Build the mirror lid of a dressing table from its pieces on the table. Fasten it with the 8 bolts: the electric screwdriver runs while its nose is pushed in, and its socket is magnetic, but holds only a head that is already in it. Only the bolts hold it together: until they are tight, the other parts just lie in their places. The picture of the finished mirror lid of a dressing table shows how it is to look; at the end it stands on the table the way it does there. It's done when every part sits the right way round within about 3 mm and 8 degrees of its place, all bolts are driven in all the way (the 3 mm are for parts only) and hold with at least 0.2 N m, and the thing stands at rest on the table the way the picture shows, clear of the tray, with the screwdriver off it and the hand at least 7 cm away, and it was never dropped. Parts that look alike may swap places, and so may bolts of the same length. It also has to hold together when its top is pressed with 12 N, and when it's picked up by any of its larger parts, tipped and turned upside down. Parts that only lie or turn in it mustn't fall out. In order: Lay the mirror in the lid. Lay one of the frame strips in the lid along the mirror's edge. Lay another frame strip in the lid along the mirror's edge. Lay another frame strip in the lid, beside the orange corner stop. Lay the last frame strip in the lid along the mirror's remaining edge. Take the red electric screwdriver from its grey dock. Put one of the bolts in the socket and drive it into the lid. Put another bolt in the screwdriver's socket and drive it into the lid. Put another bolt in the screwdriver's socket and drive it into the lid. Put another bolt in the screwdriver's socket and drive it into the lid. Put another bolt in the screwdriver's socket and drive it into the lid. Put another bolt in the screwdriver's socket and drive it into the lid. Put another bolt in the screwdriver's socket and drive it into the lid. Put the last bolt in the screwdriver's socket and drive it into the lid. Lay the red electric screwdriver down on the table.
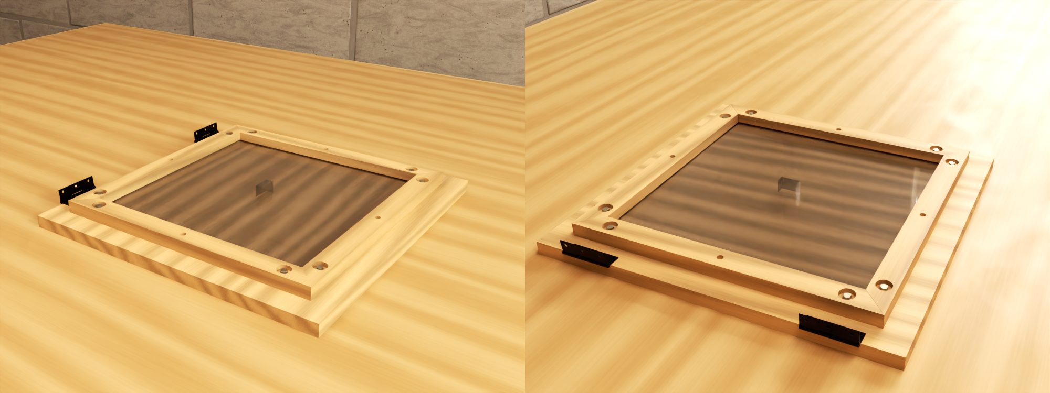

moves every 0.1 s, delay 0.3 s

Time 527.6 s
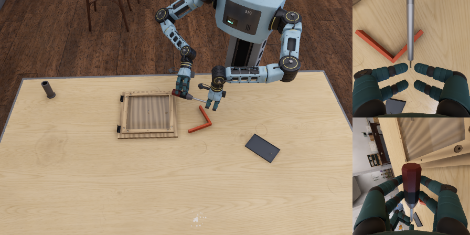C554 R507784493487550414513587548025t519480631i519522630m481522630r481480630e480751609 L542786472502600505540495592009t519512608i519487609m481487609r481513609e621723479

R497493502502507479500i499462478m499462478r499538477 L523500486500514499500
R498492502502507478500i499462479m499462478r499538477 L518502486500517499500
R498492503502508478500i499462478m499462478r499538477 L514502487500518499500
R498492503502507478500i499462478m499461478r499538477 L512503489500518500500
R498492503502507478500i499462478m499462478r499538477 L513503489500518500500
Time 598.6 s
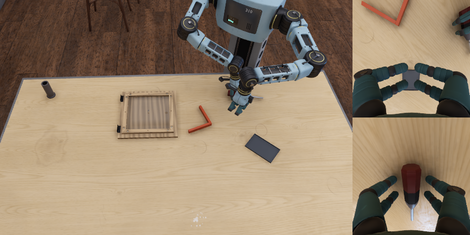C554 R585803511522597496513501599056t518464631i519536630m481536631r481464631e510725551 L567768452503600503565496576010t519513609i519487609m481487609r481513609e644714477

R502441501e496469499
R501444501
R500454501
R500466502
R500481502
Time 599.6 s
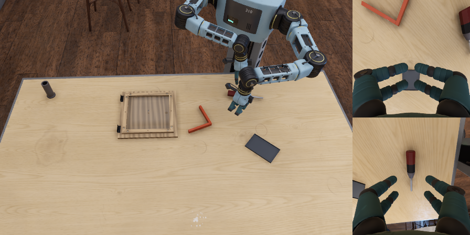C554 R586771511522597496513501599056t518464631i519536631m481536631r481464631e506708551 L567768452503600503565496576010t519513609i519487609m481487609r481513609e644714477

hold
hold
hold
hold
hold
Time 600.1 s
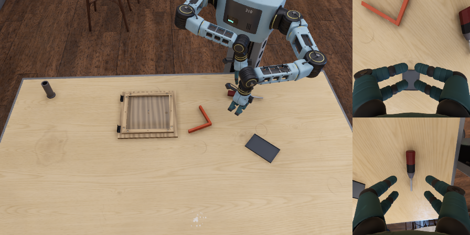C554 R586770511522597496513501599056t518464631i519536631m481536631r481464631e506708551 L567768452503600503565496576010t519513609i519487609m481487609r481513609e644714477

hold
hold
hold
hold
hold
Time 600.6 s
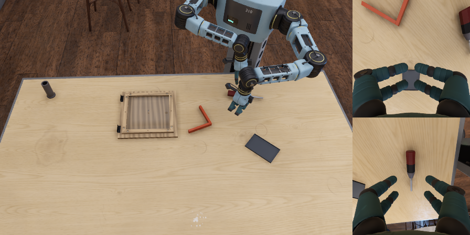C554 R586770511522597496513501599056t518464631i519536631m481536631r481464631e506708551 L567768452503600503565496576010t519513609i519487609m481487609r481513609e644714477

done
